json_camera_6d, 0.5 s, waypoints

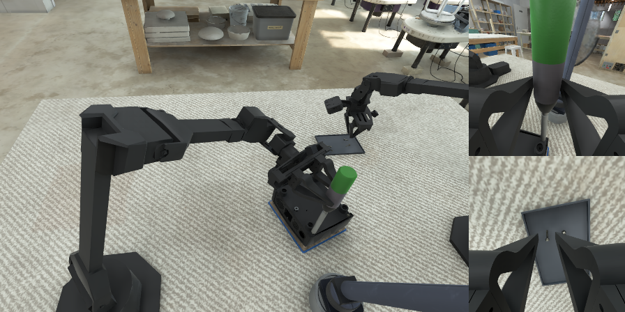R 403 -79 907, 2 68 73, -2 73 -68, 22. L 188 79 498, 60 69 -41, -79 42 -45, 32. Camera 625, 5 -68 -73
{"right": {"position": [0.403, -0.079, 0.907], "rotation": [1.000, -0.004, -0.026, -0.015, 0.730, -0.683], "gripper": 0.022}, "left": {"position": [0.188, 0.079, 0.498], "rotation": [0.134, -0.592, -0.795, -0.791, 0.419, -0.445], "gripper": 0.032}}

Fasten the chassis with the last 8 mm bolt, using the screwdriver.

{"right": {"position": [0.403, -0.079, 0.908], "rotation": [1.000, -0.005, -0.025, -0.014, 0.728, -0.685], "gripper": 0.022}, "left": {"position": [0.188, 0.080, 0.500], "rotation": [0.127, -0.594, -0.794, -0.787, 0.428, -0.445], "gripper": 0.028}}
